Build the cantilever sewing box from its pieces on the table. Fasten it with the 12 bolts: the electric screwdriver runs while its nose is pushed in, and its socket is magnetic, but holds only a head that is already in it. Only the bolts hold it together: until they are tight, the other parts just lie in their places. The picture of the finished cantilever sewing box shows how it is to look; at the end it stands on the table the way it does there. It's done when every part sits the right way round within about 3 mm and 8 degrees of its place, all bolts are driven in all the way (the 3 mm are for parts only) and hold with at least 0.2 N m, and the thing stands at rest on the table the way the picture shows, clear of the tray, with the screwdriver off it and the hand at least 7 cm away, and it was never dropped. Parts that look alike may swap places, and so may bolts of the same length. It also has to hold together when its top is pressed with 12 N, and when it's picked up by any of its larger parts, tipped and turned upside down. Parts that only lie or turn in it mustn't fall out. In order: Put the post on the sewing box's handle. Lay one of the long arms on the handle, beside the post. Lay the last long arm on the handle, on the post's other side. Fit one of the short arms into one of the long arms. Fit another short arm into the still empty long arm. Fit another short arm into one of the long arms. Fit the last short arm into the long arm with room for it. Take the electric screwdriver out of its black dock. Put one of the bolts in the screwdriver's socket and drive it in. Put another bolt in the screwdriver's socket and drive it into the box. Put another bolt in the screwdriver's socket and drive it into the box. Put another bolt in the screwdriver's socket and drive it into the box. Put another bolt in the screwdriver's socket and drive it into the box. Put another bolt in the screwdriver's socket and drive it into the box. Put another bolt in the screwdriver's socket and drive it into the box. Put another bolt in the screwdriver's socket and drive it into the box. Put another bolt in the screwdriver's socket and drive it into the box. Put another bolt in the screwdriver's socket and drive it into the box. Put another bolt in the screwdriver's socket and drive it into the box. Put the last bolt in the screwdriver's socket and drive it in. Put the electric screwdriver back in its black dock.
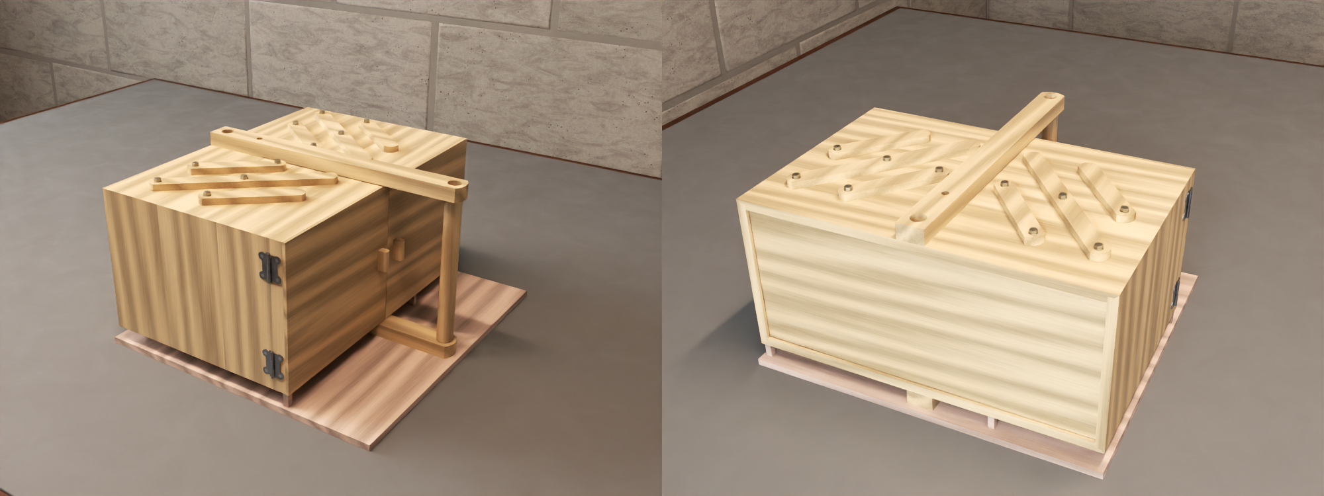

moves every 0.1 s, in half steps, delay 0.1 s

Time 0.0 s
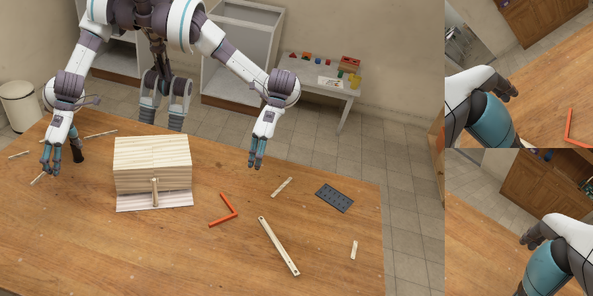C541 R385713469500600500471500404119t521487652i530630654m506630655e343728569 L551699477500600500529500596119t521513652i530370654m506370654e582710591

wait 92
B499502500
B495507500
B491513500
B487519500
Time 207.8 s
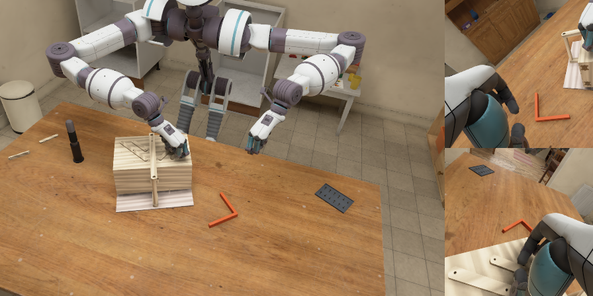C541 R475745516505599509580501441001t524542633i527572635m509556579e351681581 L554717499500600500560500580008t524462633i526421636m509446593e651650599

hold
R498502501
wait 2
R500502500
hold
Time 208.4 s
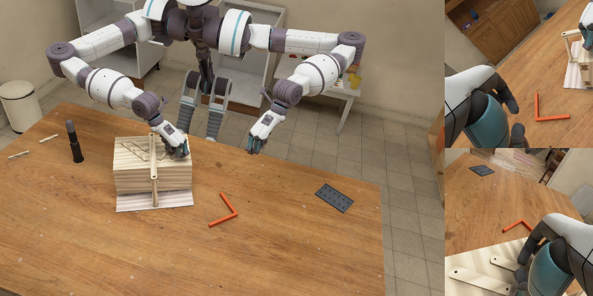C541 R475745516505599509580501441001t524543633i527573635m509556579e351681581 L554717499500600500560500580008t524462633i526421636m509446593e651650599

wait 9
Rt501504498i501496498
Rt500501499i500499499
Rt500499500i500501500
hold
Rt500498500i500501500
Ri500502500
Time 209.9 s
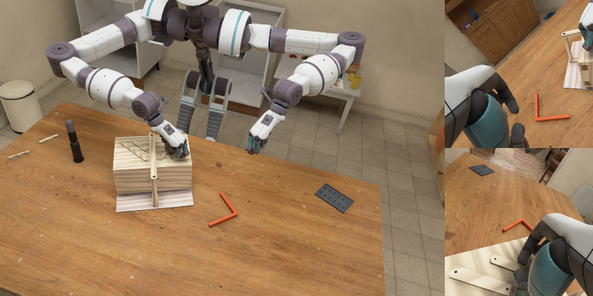C541 R475745516505599509580501440002t524542633i527573635m509556579e351681581 L554717499500600500560500580008t524462633i526421636m509446593e651650599

Rt500496500i499504500
R500500500t500498500
Rt500498500
hold
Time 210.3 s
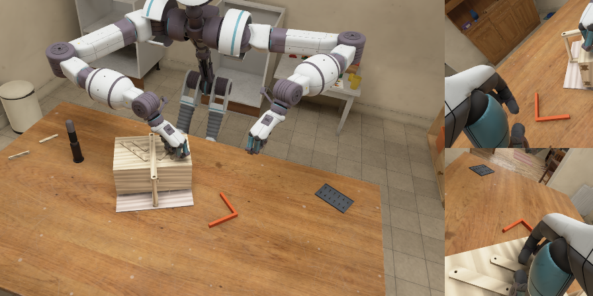C541 R475745516505599509580501440006t524540633i526577635m509556579e351681581 L554717499500600500560500580008t524462633i526421636m509446593e651650599

Rt500498500
Rt500498501
hold
R500498500t500499501
R500496500
R500492500
R500490500t500501500m500499506
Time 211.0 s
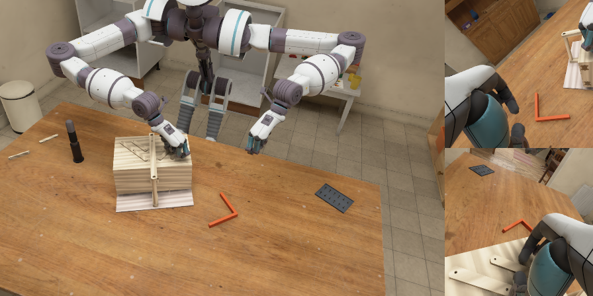C541 R475745516505599509580501440009t524538633i526577635m509556579e351681581 L554717499500600500560500580008t524462633i526421636m509446593e651650599

Rm500498509
R500498500m500498509
Rm500500507
Rm500501505
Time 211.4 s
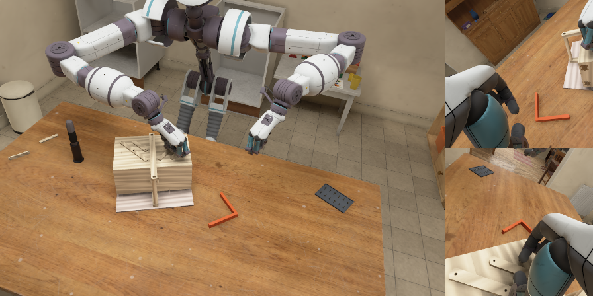C541 R475743516505599509580501440007t524538633i526577635m509554587e351680581 L554717499500600500560500580008t524462633i526421636m509446593e651650599

hold
R499496496t501499500i500501500m499500502
R498486492
R497478482t500499500
